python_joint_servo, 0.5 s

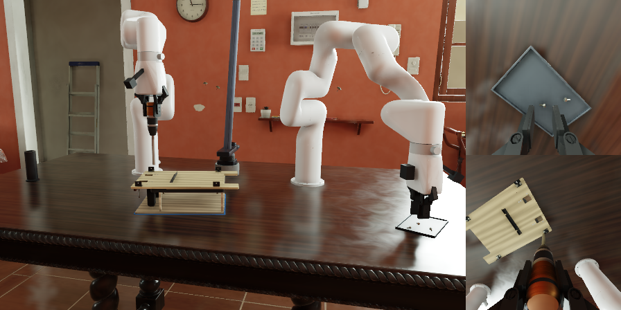R joints 19 -31 9 135 5 75 41, 344 -168 291, 1 1 -100, -28 -96 -1, 34. L joints -40 18 0 126 -1 35 69, 434 640 51, 1 2 -100, 95 30 1, 26. Camera 1505 368 386, -96 -22 -19, -22 97 1
right.servo_j([0.324, -0.540, 0.153, 2.355, 0.084, 1.306, 0.718])
right.gripper.move(0.034)
left.servo_j([-0.695, 0.322, 0.006, 2.196, -0.016, 0.605, 1.200])
left.gripper.move(0.026)

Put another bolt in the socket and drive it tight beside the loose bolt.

right.servo_j([0.324, -0.538, 0.153, 2.351, 0.083, 1.311, 0.718])
right.gripper.move(0.024)
left.servo_j([-0.584, 0.358, -0.098, 2.119, 0.002, 0.746, 2.012])
